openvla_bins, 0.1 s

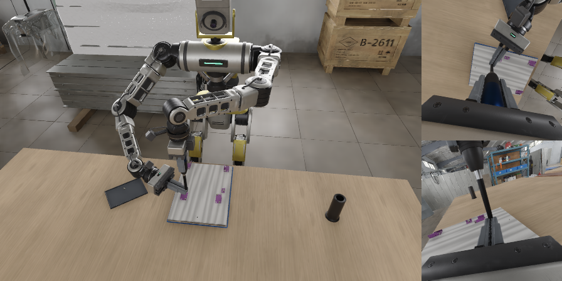R -97 180 982, 90 35 -27, -44 58 -69, 3. L -92 79 893, 3 77 64, 13 -64 76, 31. Base. Camera 1590, -3 -77 -63

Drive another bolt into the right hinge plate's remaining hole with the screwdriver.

128 128 128 128 128 128 11 128 127 127 128 128 128 1 128 128 128
